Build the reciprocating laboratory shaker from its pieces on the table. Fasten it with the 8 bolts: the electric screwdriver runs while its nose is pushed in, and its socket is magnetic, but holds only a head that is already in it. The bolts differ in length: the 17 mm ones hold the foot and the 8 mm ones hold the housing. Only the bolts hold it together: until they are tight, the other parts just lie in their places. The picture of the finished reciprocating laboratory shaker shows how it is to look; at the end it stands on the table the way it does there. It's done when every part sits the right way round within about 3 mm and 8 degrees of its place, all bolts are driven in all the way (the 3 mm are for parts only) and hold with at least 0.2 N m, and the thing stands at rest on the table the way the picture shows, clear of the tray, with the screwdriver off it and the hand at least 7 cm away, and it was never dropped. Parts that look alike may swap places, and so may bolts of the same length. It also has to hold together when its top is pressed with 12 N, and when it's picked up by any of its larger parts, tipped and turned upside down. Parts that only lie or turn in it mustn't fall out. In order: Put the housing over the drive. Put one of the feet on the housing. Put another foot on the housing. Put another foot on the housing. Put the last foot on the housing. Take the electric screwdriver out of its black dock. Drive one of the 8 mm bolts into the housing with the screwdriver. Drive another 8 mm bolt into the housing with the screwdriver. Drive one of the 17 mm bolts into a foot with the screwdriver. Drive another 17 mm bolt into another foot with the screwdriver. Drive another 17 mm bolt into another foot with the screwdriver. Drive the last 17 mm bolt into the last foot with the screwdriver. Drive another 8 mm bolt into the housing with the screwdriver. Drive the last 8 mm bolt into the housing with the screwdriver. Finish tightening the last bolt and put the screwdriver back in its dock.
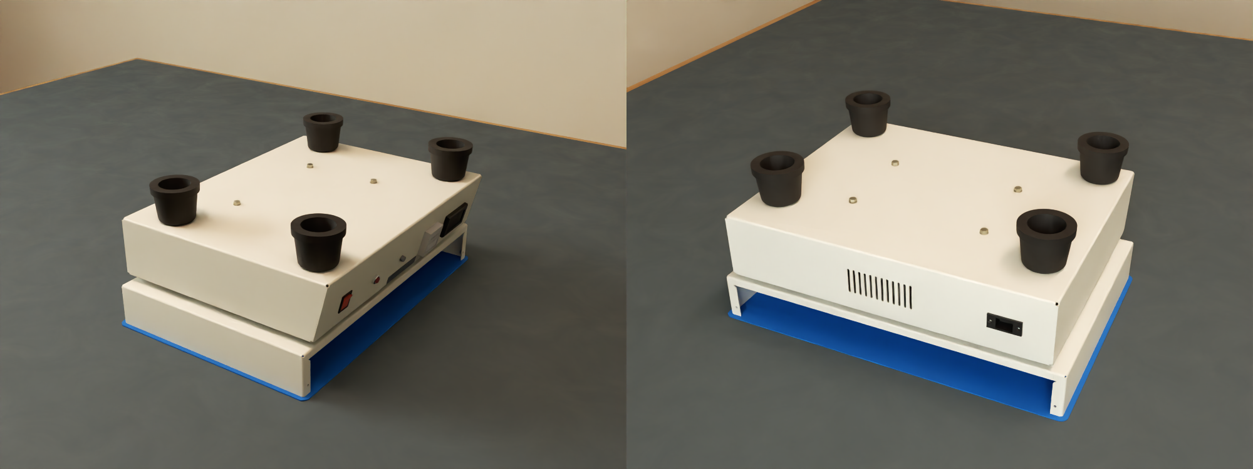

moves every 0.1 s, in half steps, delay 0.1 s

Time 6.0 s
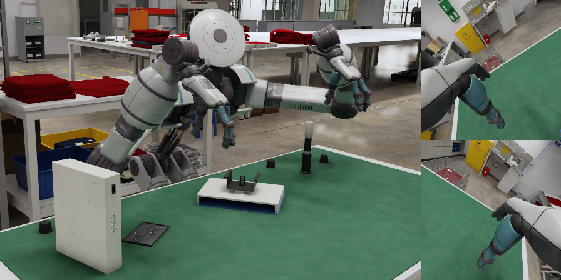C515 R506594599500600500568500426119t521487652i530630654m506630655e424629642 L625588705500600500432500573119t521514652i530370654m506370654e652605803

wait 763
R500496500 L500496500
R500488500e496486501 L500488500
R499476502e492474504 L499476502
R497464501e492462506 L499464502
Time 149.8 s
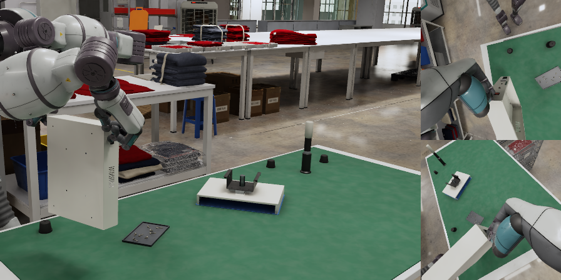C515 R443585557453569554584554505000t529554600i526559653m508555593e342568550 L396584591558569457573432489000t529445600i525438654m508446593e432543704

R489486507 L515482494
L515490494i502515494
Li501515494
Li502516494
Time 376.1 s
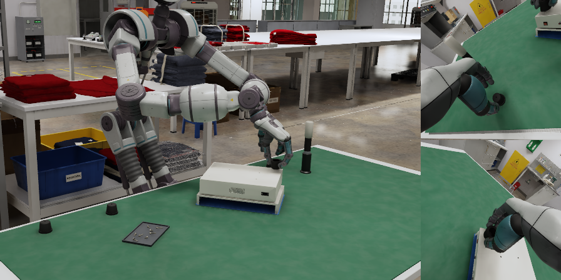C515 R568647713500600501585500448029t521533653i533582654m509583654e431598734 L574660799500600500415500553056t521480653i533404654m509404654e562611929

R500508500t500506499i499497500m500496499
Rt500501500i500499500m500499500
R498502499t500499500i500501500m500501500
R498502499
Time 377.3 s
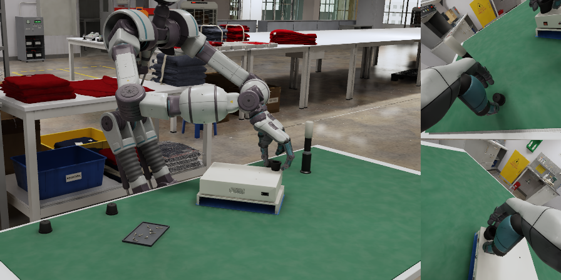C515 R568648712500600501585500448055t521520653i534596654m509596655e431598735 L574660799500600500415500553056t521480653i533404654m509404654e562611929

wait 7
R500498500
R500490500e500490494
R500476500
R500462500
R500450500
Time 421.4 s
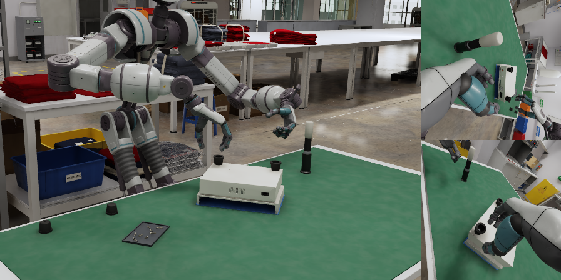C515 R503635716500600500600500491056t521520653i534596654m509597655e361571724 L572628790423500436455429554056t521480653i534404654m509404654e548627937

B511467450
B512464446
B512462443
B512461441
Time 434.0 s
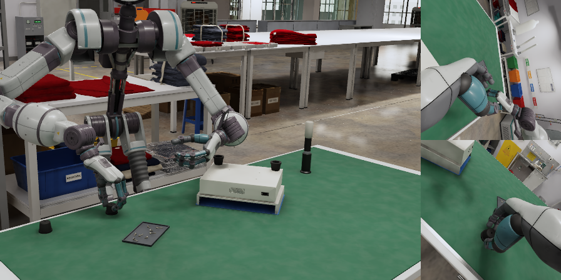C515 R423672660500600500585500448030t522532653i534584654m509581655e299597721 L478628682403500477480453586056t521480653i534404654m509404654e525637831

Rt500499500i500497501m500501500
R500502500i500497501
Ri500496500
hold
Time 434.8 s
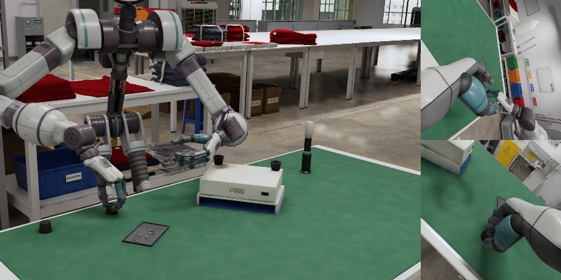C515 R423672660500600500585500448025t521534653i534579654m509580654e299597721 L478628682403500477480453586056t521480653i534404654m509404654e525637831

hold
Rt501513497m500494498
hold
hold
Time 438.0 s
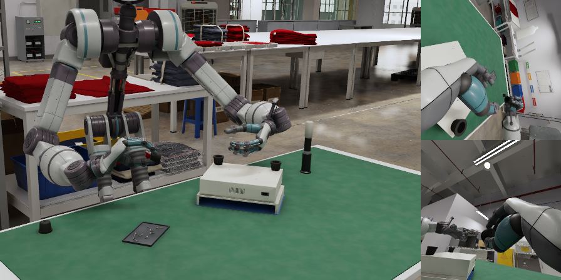C515 R457631676597511520516405474024t521534653i533579655m509580654e339651761 L526623703403500477480453586056t521480653i534404654m509404654e540627848

R524488510498492474500
R517488506499494483500e561510508
R509494503499496489500
hold
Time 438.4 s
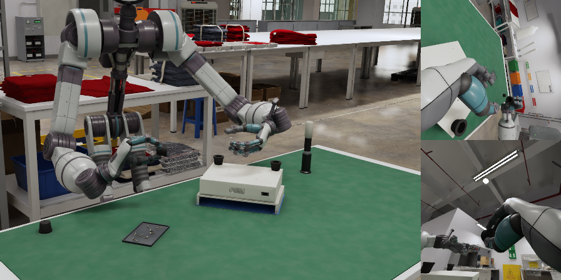C515 R460628677597500523506403475024t521534653i533579655m509580654e352654764 L526623703403500477480453586056t521480653i534404654m509404654e540627848

R502498501
hold
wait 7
Rt500513497
hold
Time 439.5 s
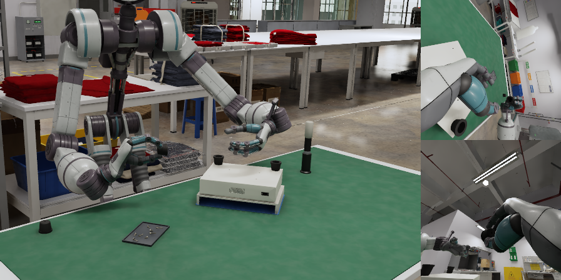C515 R460628677597500524506403475024t521534653i533579655m509580654e353654764 L526623703403500477480453586056t521480653i534404654m509404654e540627848

hold
Rt501513497
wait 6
L492502497
L480504491
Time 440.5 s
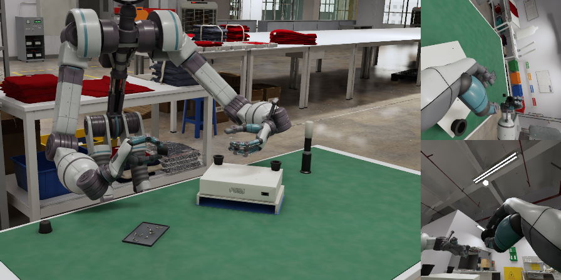C515 R460628677597500524506403475024t521534653i533579655m509580654e353654764 L525623703403500477479453586056t521480653i534404654m509404654e540627848

L460504482
L441504474
L421506465e484512480
Rt502513497 L406510460
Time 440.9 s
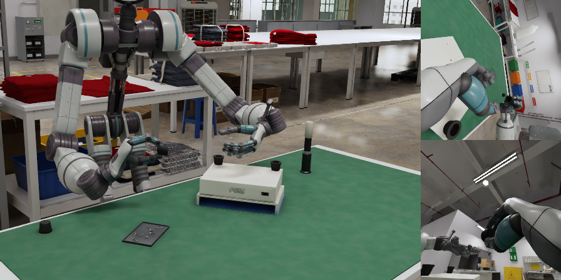C515 R460628677597500524506403475024t521534653i533579655m509580654e353654764 L517624699403500477480453586056t521480653i534404654m509404654e537629845

L403508457
L403510457500502500500
L405508457
R500500500 L405510457
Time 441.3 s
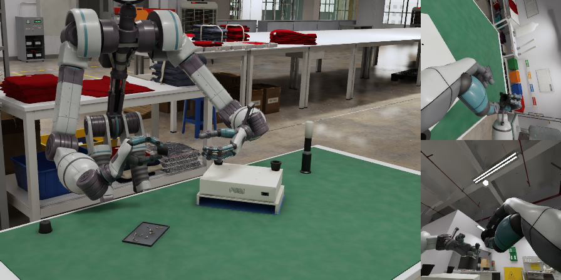C515 R460628677597500524506403475024t521534653i533579655m509580654e353654764 L497626690402500478481453586056t521480653i534404654m509404654e531633837

L408508460
L412506466
Rt501513497 L423504472501500498500
L436504478
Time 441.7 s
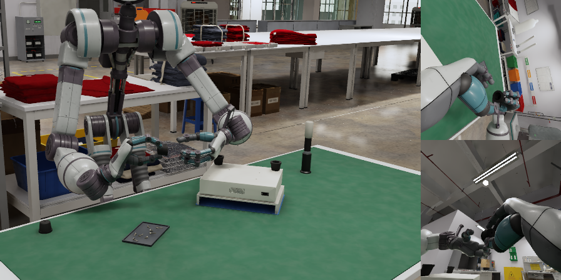C515 R460628677597500524506403475024t521534653i533579655m509580654e353654764 L478627682402500479481453586056t521480653i534404654m509404654e525636830

L453502484e489504482
L465502490t500499500i500501500m500501500
L479500495t500496500i500504500m500504500
L486498497t500495500i500505500m500505500
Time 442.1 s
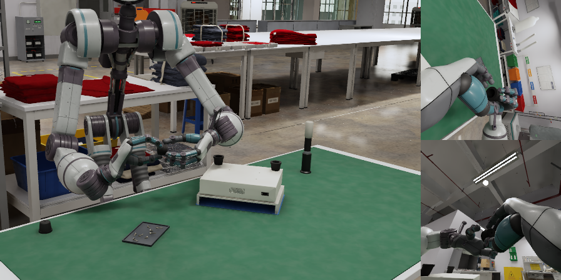C515 R460628677597500524506403475024t521534653i533579655m509580654e353655764 L469628679402501479481453586055t521480653i534404654m509404654e523637827

L492500499i500505500m500505500
L496500501t500496500i500504500m500505500
Li500504500m500505500
Lt500497500i500504500m500505500
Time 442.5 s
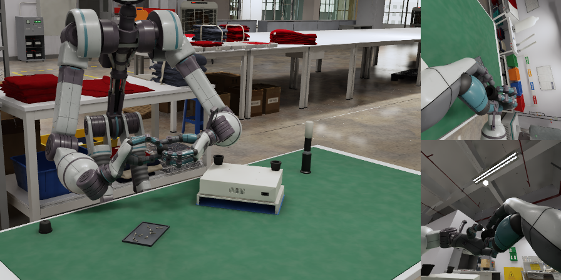C515 R460628677597500524506403475024t521534653i533579655m509580654e353654764 L467628679402501479481453586043t522474653i534411654m509411654e523637827

Lt500497500i500504500m500505500
Lt500497500i500504500m500505500
Lt500497500i500504500m500499500
Lt500497500i500504500m500499500
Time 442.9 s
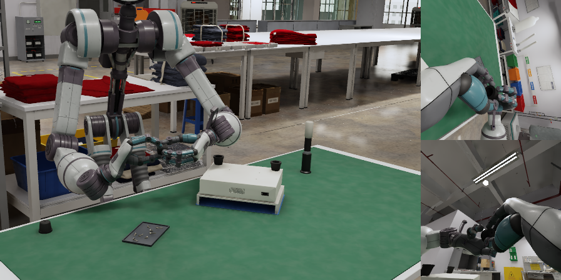C515 R460628677597500524506403475024t521534653i533579655m509580654e353654764 L468628679402501479481453586035t522471653i534416654m509415655e523637827

Lt500497500i500504500
Lt500496500i500499500
Lt500499500i499501500m500501500
Lt500494499i499504499m500504499
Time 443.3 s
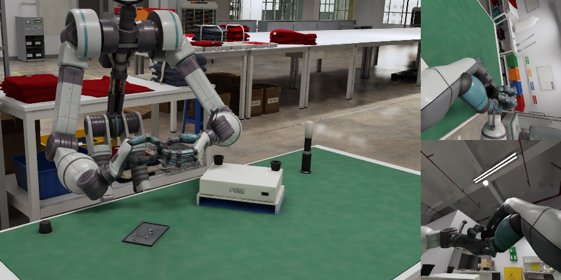C515 R460628677597500524506403475024t521534653i533579655m509580654e353654764 L467628679402501479481453586033t522469653i534416655m509414655e523637827

Lt500490498i499508498m500507498
Lt501488497i499508498
Lt501487497i499509498m499507498
hold
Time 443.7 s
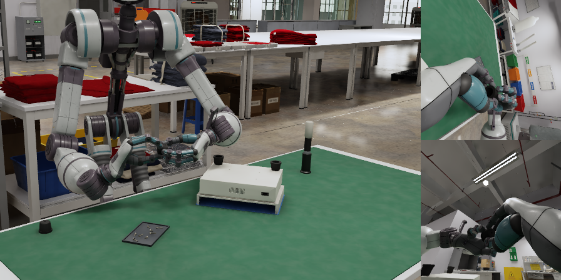C515 R460628677597500524506403475024t521534653i533579655m509580654e353654764 L467628679402501479481453586030t522467653i534418654m509416654e523637827

Rt501508498i500496499m500497499
Rt500501500i500499500m500499500
Rt500499500i500501500m500501500 Lm500506498
hold
Rt500499500i500501500m500501500
Ri500501500m500501500
Rt500496500i499504500m500504500
Rt500492500i499511500m500508500
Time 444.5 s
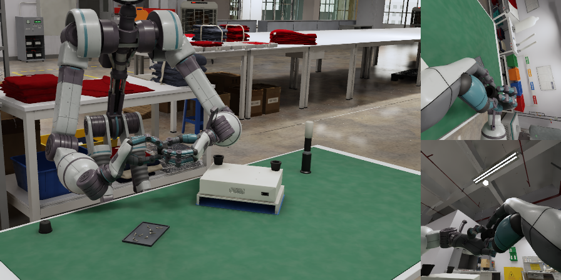C515 R460628677597500524506403475029t521532653i534581655m509582654e353654764 L467628679402501479481453586029t522467653i534418654m509416654e523637827

Rt500490500i500512500m500511500
Rt500490500i501512500m500511500
Rt500494500
Ri500503500
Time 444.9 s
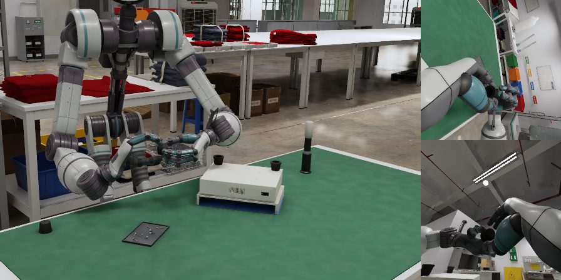C515 R460628677597500524506403475055t521520653i534596655m509595654e353654764 L467628679402501479481453586029t522467653i534418654m509417654e523637827

hold
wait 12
Lt500488497
hold
hold
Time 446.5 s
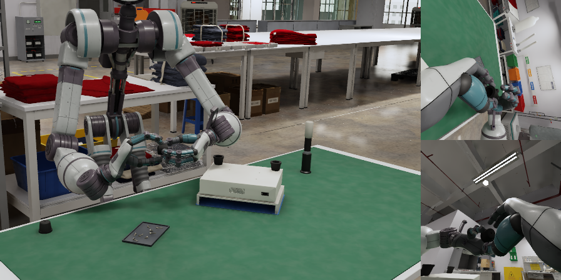C515 R460628677597500524506403475056t521519653i533596655m509596654e353654764 L467628679402501479481453586029t521467653i534419654m509416654e523637827

hold
Lt502488497
hold
hold
hold
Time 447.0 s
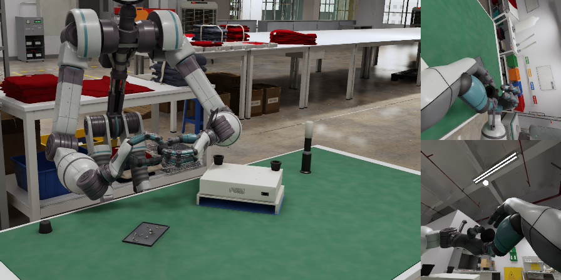C515 R460628677597500524506403475056t521519653i533596655m509596654e353654764 L467628679402501479481453586029t521467652i534419654m509417654e523637827

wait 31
Lt502488498
hold
hold
hold
Lm500505499
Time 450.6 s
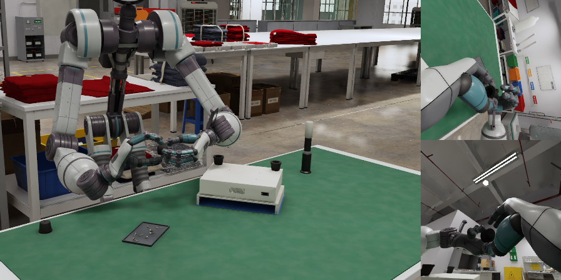C515 R460628677597500524506403475056t521519653i533596655m509596654e353654764 L467628679402501479481453586029t521467653i534419654m509417654e523637827

hold
hold
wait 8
R496500499
R488500498
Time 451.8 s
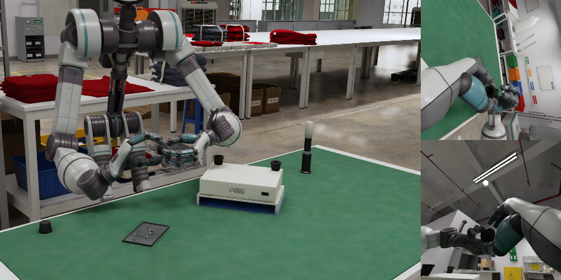C515 R460628677597500524506403475056t521519653i533596655m509596654e353654764 L468628679402501479481453586029t521467653i534419654m509417654e523637827

R475502494
R458502488501502503500 L502500501
R444502483501502509500e473498506 L510500501499500496500
R434506476501504515500 L523502501501502490500
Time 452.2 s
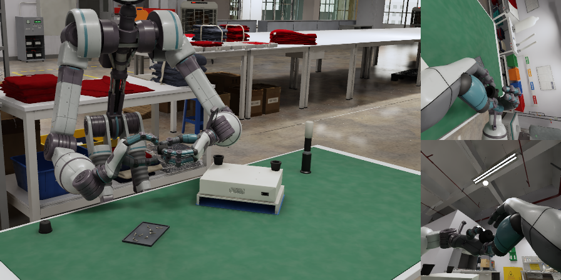C515 R452629675597502523508404474056t521519653i533596655m509596654e348654764 L468628679402502479480453586029t521467653i534419654m509417654e523637827

R434510471499506521500 L538502500502502482500
R434518463501508528500 L556506498503502473500
R438520460501508534500 L568508498503504465500
R438522458502510539500 L577508497505504461500
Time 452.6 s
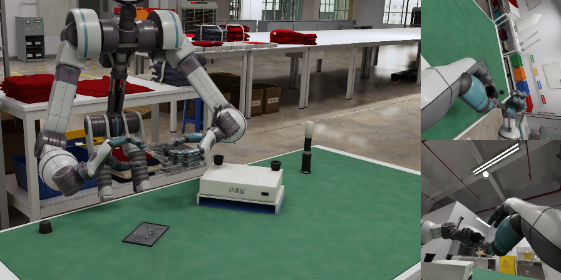C515 R440632669597517519522406473056t521519653i533596655m509596654e335651762 L477629679403516480475455586029t521467653i534419654m509417654e531630826

R439520456502510539500e408458471 L578508495505504461500
R441520455500510538500 L578508495505504461500
R443520455500510538500 L577508497505504461500
R443522455502510539500 L575506496503504461500
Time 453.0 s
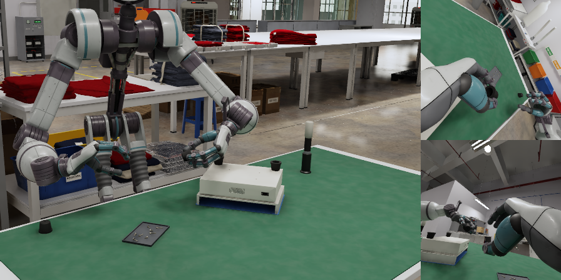C515 R428637659590542513544415471056t521519653i533596655m509596654e318642755 L493632679410541484466460585029t521467653i534419654m509417654e540620824

R441520455502512539500e419438466 L575508496503504459500
R441518455499512540500 L574506493505504460500
R441520457499510540500 L573506495505504461500
R443522457502510539500 L573508495505504461500e529454489
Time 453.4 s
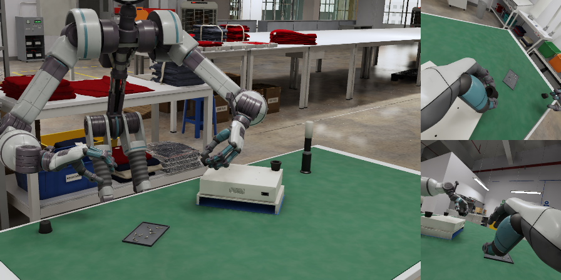C515 R414644649573568506565432466056t521519653i533596655m509596654e303629748 L511635678427567488458469585029t522467653i534419654m509417654e546611821

R443522457502510539500 L575510498505504460500
R445520458501510540500 L577508498503504459500
R445518456499510540500 L574508500503504461500
R447520457500510538500 L570510498505504461500
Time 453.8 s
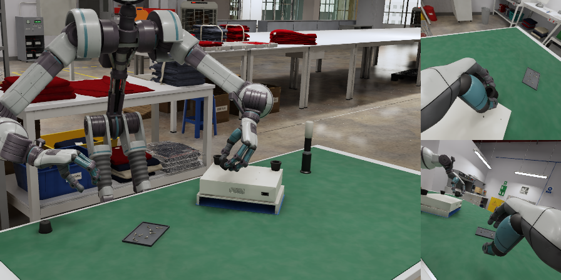C515 R404648641555583504577450461056t521519653i533596655m509596654e293615741 L525638678445583492454478586029t522467653i534419654m509417655e551603819

R447522457500510538500 L571510497505504461500
R445524456502510539500e481438464 L571512495505504460500
R445524456501512540500 L573512497503504461500
R447524457499512540500 L573514497503504461500
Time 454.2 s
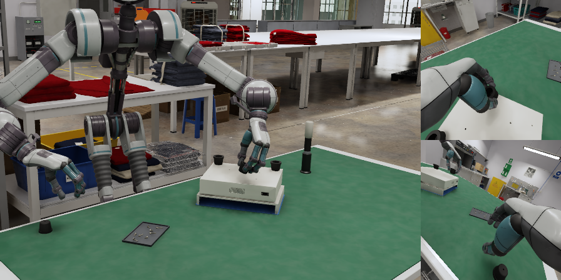C515 R391654632532595501585472455056t521519653i533596655m509596654e290603733 L541640678469595496452487587029t522467653i534419654m509417655e553598817

R451522458500510538500 L568516498504504463500
R456520462501508534500 L558512496503502465500
R464514469499506527500 L547510499503502472500
R475512479500504519500 L532506498501502479500e506488500
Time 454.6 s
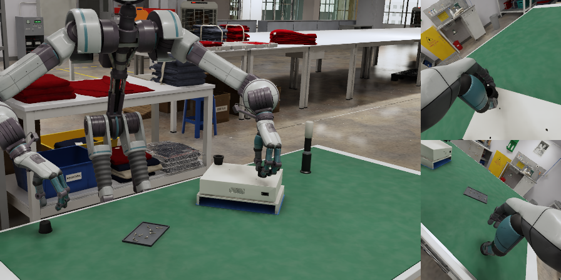C515 R381659623507600500586494449056t521519653i533596655m509596654e292598727 L555643677493600499452497588029t522467653i534419654m509417655e554595816

R486504487501502511500 L519504500
R494500494500502506500 L508500501499500496500
R498500499
hold
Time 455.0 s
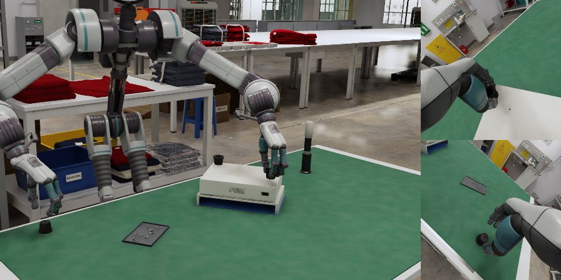C515 R378660621500600500585500447056t521519653i533596655m509596654e293598726 L559644678500600500452500588029t522467653i534419654m509417655e554594816

hold
hold
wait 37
L500502500
L500504500
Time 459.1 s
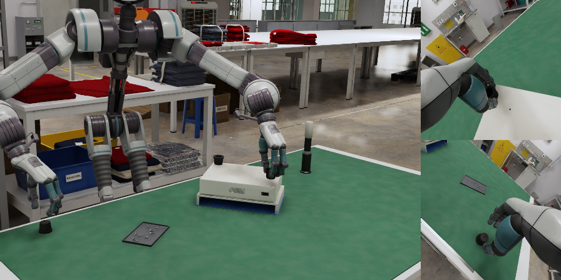C515 R378660621500600500585500448056t521519653i533596655m509596654e293598726 L559644677500600500452500588029t522467653i534419654m509417655e554594816

L500506500
L501508498
L501512498
L500516500
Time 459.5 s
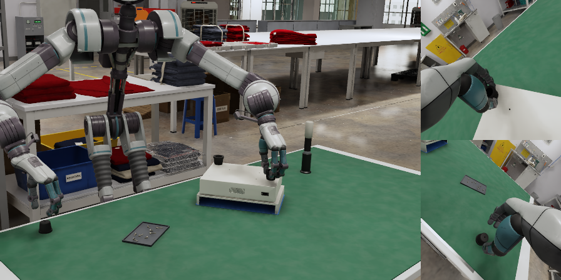C515 R378660621500600500585500448056t521519653i533596655m509596654e293598726 L559646677500600500452500588029t522467653i534419654m509417655e554595816

L500516500
L502512501
L500508500t501494499i499504499m500503499
Lt500501500i500501500m500500501
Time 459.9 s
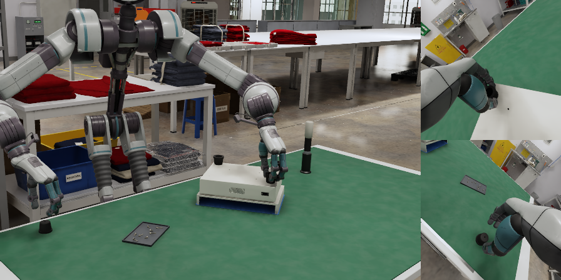C515 R378659621500600500585500448056t521519653i533596655m509596654e293598726 L559648677500600500452500588030t522467653i534418654m509417654e553596816

Li500499500m500499500
Lm500499500
Lt500501500i500499500m500499500
Li500498500m500498500
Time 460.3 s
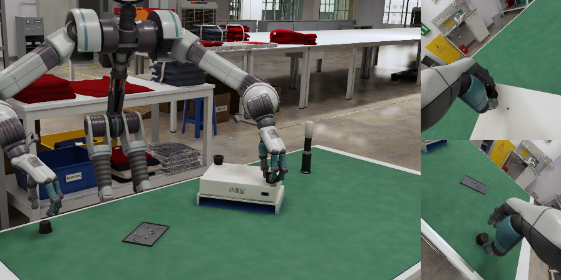C515 R378660621500600500585500448056t521519653i533596655m509596654e293598726 L559648677500600500452500588032t522469653i534417655m509415655e553596816

Lt500505500i500494500m500495500
Lt500508500i500491500m500492500
Lt500511500i500489500m500490500
Lt500507500
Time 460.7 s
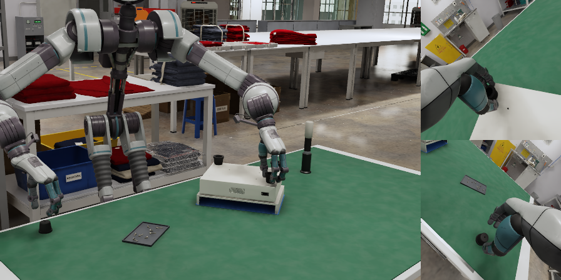C515 R378660621500600500585500448056t521519653i533596655m509596654e293598726 L559648677500600500452500588048t521476653i534408655m509407655e553596816

hold
hold
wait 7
L500498500
L500490500
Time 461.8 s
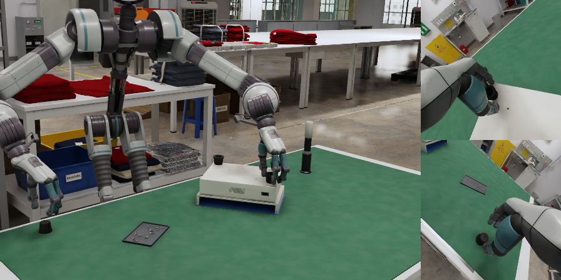C515 R378660621500600500585500448056t521519653i533596655m509596654e293598726 L559648677500600500452500588056t521480653i534404655m509404655e553596816

L500474500
L500460500
L500450500
L500450500
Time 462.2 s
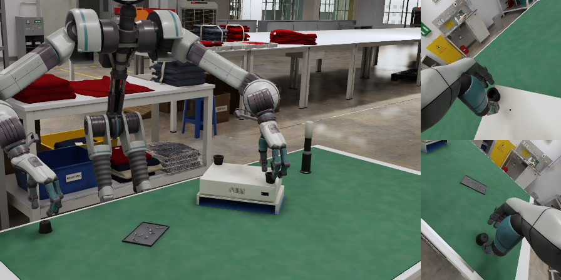C515 R378660621500600500585500448056t521519653i533596655m509596654e293598726 L559640677500600500452500588056t521480653i534404655m509404655e555594816

L500458500
L500474500
L500490500
hold
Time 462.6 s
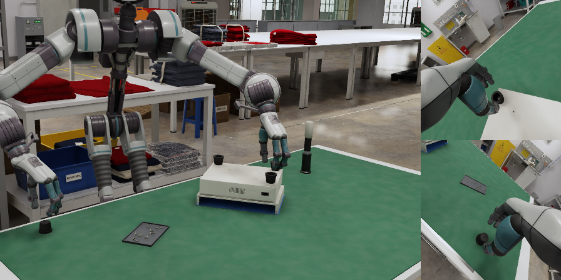C515 R378660621500600500585500448056t521519653i533596655m509596654e293598726 L559635677500600500452500588056t521480653i534404655m509404655e555592815

L500500500
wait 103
R500504500
R501514498
R500524500
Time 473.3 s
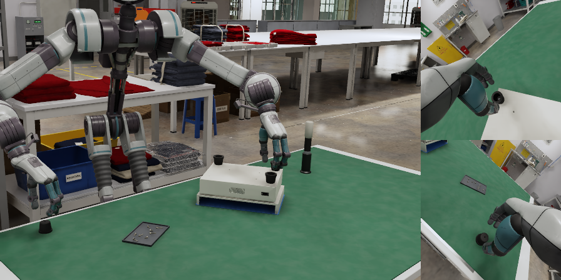C515 R378661621500600500585500448056t521519653i533596655m509596654e293598726 L559635677500600500452500588056t521480653i534404655m509404655e555592815

R499534502
R499540502
R500540500
R500534500t500504500i500497500m500498500
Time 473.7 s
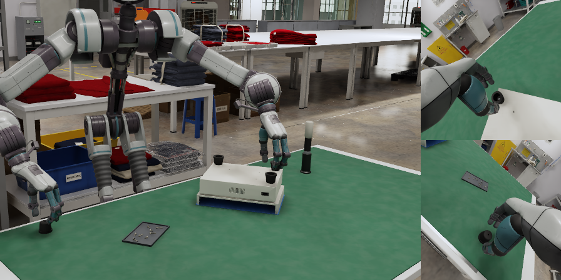C515 R378669621500600500585500448056t521519653i533596655m509596654e295601727 L559635677500600500452500588056t521480653i534404655m509404655e555592815

R500524500t500506500i500495500m500495500
R502516501i500495500
R501508498t500504500i500494500m500496500
Rt500504500i500494500m500496500
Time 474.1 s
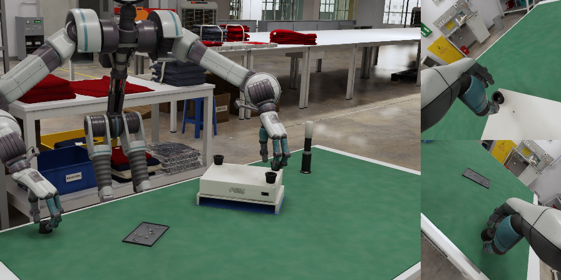C515 R378672621500600500585500448044t521525653i533589655m509591654e296603727 L559635677500600500452500588056t521480653i534404655m509404655e555592815

Ri500494500m500496500
Rt500504500i500494500m500496500
Rt500504500i500494500m500496500
Rt500504500i500494500m500496500
